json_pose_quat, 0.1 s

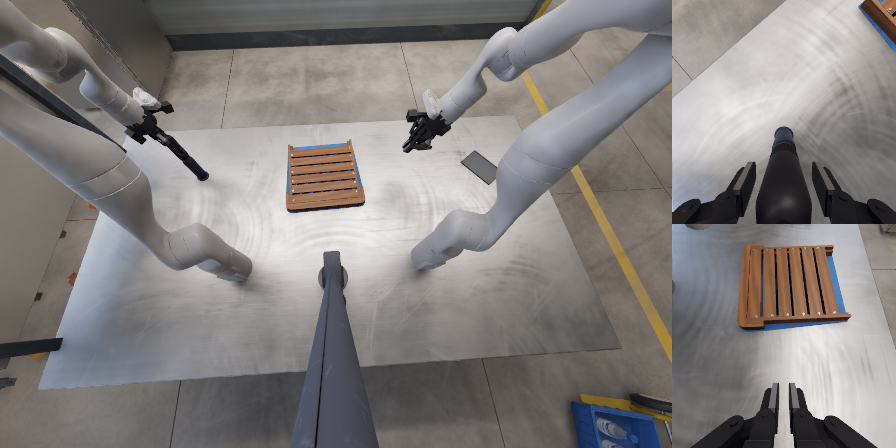R 402 -283 192, 0 43 -90, 100 0 0, 10. L 451 518 187, 10 -9 -99, -65 -76 0, 58. Camera -104 -3 800, 36 -2 -93, -6 -100 0
{"right": {"position": [0.402, -0.283, 0.192], "rotation": [0.153, -0.691, -0.689, -0.155], "gripper": 0.010}, "left": {"position": [0.451, 0.518, 0.187], "rotation": [0.024, 0.936, -0.347, 0.062], "gripper": 0.058}}

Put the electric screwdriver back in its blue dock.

{"right": {"gripper": 0.009}}
